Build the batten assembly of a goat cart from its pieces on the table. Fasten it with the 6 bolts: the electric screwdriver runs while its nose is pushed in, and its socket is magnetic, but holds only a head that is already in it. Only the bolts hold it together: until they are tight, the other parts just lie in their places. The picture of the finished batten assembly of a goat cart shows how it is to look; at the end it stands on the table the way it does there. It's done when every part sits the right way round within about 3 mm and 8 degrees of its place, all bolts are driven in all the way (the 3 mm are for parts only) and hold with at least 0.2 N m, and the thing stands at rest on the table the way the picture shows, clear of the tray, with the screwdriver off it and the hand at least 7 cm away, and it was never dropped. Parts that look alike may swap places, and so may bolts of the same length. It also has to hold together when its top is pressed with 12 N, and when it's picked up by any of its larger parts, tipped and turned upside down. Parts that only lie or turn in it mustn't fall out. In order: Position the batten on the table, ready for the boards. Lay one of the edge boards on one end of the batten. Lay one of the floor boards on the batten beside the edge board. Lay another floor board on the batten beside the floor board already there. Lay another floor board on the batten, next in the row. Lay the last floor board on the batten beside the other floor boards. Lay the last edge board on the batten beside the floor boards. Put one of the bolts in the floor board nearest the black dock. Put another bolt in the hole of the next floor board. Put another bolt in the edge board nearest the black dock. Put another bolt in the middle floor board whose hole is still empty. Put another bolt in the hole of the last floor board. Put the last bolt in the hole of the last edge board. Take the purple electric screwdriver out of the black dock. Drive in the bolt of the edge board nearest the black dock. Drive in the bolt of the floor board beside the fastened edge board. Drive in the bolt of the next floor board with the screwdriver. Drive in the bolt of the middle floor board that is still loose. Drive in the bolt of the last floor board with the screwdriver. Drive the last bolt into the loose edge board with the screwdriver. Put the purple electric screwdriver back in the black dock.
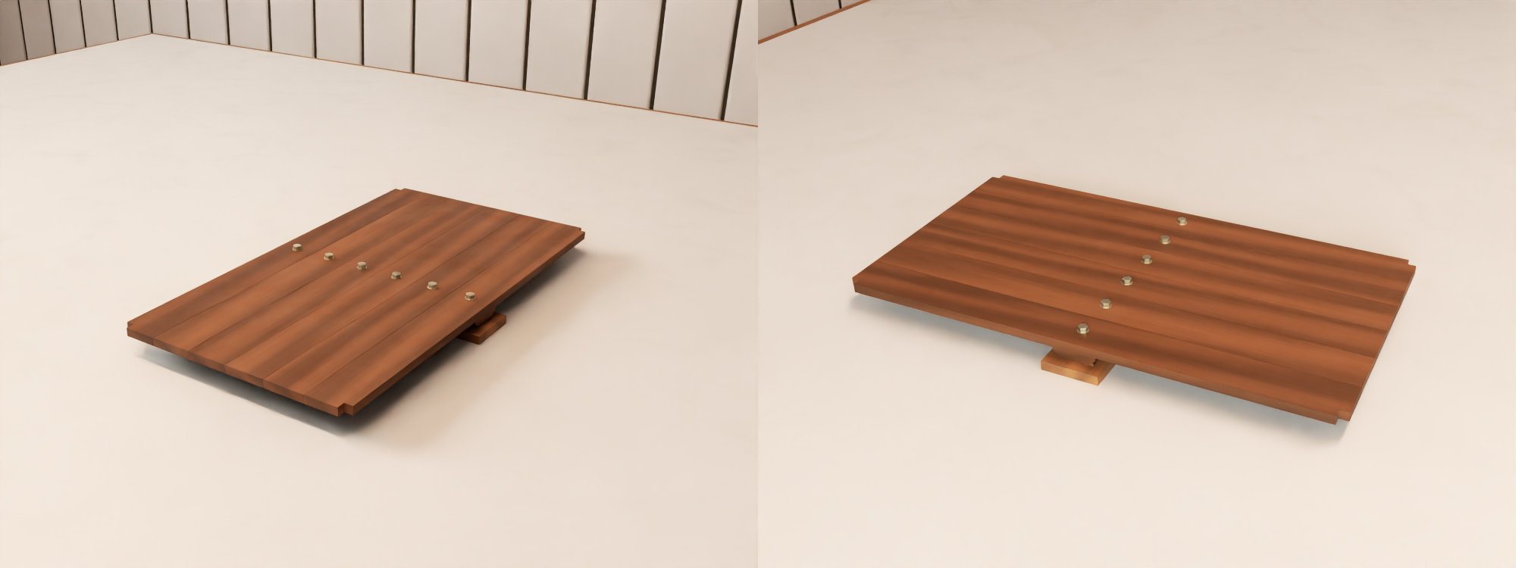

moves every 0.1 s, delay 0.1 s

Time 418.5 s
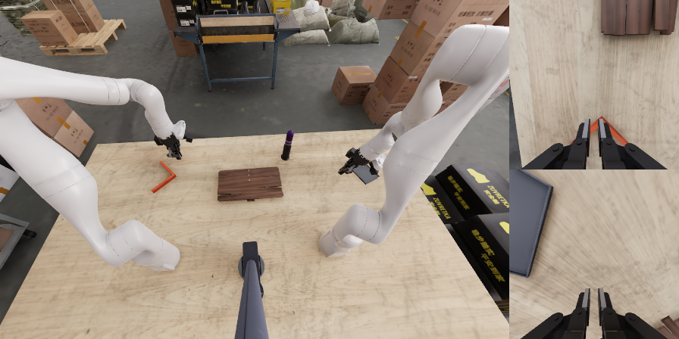C556 R606687375473596506436487424011e601542342 L412668385502600501507501400011e373546330

R534501513493533494500e468514532
R535501513494535494500e467519535
R534502513495534494500e469523536
R531502513496530494500e472525534
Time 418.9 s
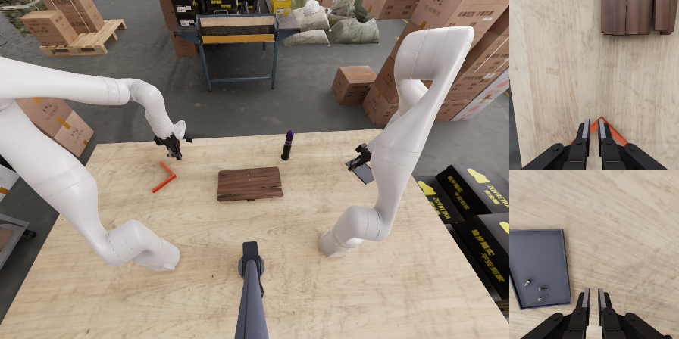C556 R621687380484598507408487464011e589547354 L412668385502600501507501400011e373546330

R528502512497528495500e479524529
R528502512498528495500
R528503512499528495500
R525506511500524496500
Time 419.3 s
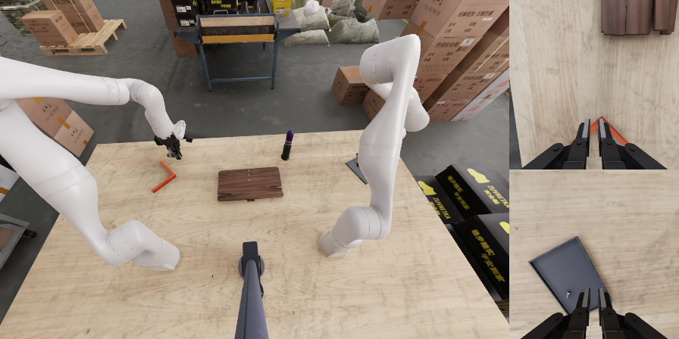C556 R634688385494600507400494506011e580557366 L412668385502600501507501400011e373546330

R520510508500520497500
R514513506500513498500
R506515503500507499500
R502513501
